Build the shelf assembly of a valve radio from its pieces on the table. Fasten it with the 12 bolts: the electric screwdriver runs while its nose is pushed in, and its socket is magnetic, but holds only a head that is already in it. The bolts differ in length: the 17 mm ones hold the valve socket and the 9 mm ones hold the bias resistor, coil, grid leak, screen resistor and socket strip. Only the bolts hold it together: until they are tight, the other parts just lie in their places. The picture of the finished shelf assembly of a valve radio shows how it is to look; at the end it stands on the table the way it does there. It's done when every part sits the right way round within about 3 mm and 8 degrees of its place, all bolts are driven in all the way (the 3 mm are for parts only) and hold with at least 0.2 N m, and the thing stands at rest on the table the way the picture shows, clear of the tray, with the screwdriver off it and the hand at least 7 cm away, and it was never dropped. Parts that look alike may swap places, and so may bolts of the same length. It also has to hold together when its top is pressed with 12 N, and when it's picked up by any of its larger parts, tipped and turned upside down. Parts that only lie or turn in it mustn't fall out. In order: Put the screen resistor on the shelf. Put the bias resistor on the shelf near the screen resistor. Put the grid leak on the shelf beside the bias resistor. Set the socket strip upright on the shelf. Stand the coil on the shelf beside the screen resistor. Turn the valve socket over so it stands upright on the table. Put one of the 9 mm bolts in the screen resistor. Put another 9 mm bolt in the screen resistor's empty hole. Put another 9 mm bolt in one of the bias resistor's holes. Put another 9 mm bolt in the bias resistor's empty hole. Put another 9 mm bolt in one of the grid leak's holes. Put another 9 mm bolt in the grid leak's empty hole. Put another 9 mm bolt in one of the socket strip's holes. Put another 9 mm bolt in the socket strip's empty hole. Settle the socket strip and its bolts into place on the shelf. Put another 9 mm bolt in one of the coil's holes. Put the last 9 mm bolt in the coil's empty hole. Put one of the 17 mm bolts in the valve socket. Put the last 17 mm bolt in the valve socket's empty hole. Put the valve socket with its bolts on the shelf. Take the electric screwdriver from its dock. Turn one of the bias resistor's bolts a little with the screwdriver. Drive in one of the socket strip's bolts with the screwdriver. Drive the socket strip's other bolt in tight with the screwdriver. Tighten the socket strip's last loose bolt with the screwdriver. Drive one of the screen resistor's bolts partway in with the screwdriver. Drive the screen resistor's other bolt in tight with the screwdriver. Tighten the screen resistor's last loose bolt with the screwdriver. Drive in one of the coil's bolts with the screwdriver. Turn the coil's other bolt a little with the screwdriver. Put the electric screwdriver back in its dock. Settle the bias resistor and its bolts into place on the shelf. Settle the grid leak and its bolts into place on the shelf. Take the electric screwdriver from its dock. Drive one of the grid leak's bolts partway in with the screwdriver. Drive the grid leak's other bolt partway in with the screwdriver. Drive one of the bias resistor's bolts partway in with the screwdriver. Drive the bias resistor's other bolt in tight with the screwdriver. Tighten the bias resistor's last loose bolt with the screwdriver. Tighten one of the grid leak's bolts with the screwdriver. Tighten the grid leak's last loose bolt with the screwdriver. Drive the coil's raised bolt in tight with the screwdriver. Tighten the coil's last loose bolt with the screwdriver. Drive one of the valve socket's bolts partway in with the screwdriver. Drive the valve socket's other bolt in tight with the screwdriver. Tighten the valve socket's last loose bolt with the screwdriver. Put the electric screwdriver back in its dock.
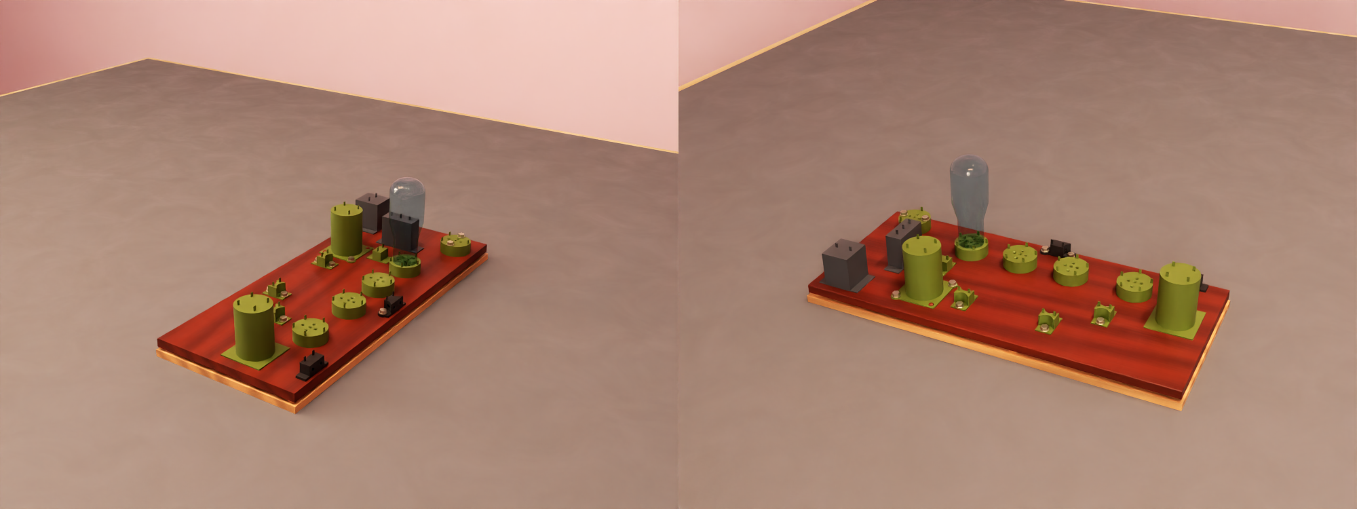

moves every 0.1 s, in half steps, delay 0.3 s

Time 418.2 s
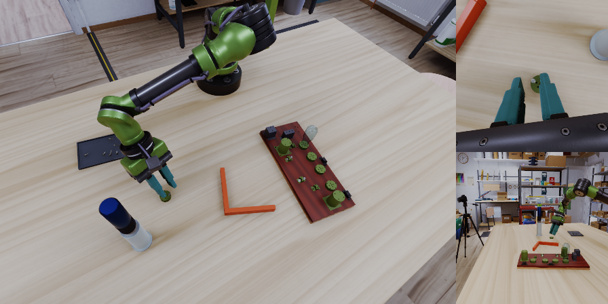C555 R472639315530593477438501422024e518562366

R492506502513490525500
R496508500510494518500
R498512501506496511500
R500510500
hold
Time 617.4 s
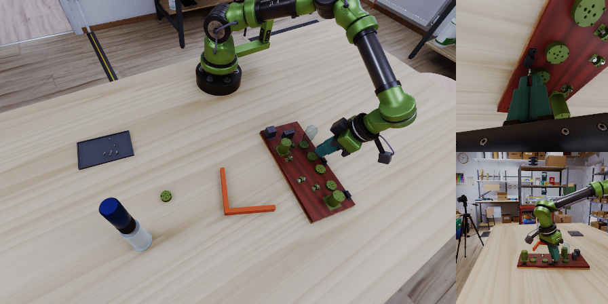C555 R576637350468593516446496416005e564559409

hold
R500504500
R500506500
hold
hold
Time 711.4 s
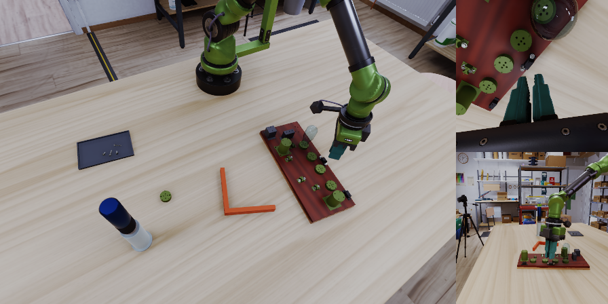C555 R585633346510599496527501596010e537535400

R500508504500450509500
R499512503499460507500
R499516503500470504500
R501516502499480503500
R501514502499490503500
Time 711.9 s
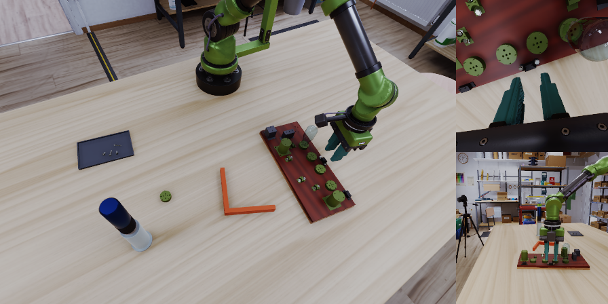C555 R585635347502600500475500597026e537537396

R499510503
hold
R500500500
hold
hold
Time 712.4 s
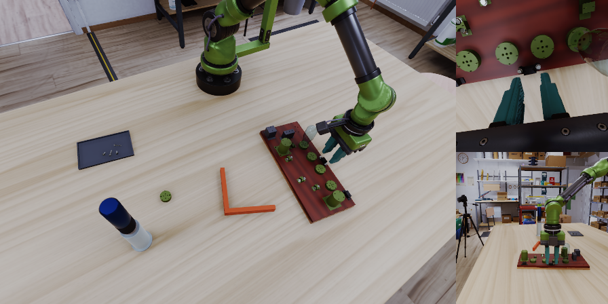C555 R584639348500600500463500593026e539539394

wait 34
R500500500500498500497
R500504500
R502508499500500500507
R502510499
R502508499
hold
hold
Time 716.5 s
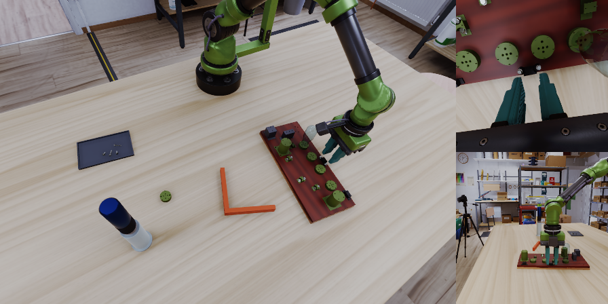C555 R585640348500600500462500593023e539540394

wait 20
R497502499
R497504499
R499506498
R500506500
R500504500
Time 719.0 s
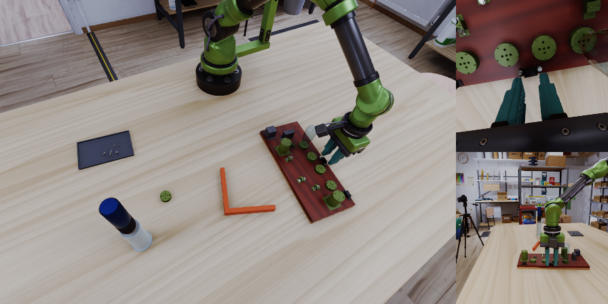C555 R584641347500600500463500593023e539540394

R500504500500500500491
hold
hold
hold
hold
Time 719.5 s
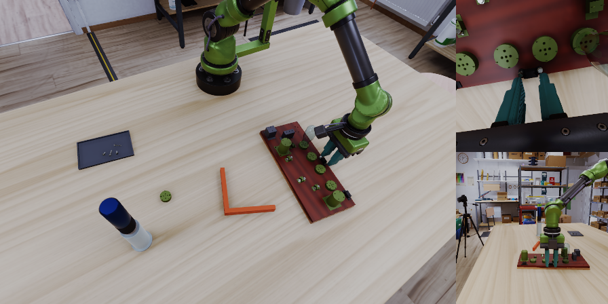C555 R585642347500600500463500593023e539541393

hold
R500500500
R500500500500500500496
hold
hold
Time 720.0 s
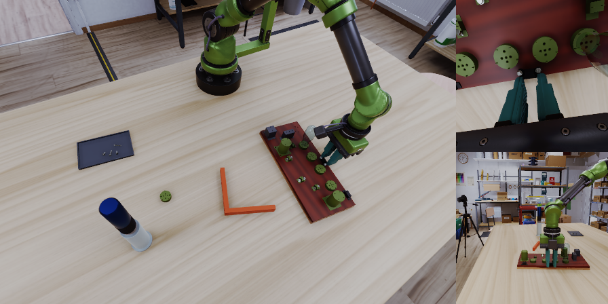C555 R584642347500600500463500593018e539541393

hold
Re487500489
hold
R498498501
R500496500
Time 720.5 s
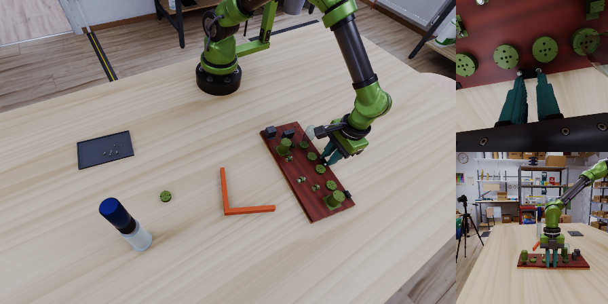C555 R584642347500600500463500593018e539541393

R500494500
hold
R500498500
hold
hold
